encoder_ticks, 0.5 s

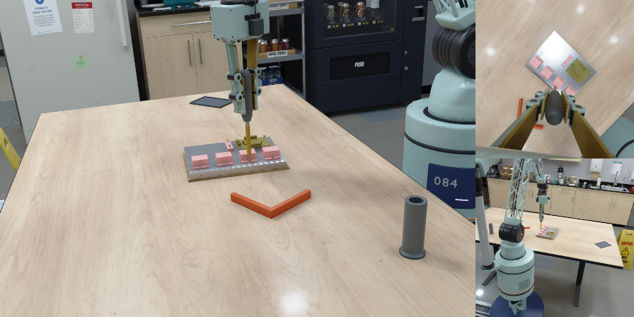R joints 56 20 122 0 39 -126, 352 -485 187, 0 0 -100, -94 34 0, 31. Torso joints 5. Base. Camera 1488 56 550, -83 -42 -38, -43 90 -6
2689,2273,3440,2048,2487,610,31,5,0,0,2048

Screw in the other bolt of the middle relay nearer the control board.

2707,2258,3430,2048,2511,598,0,5,0,0,2048
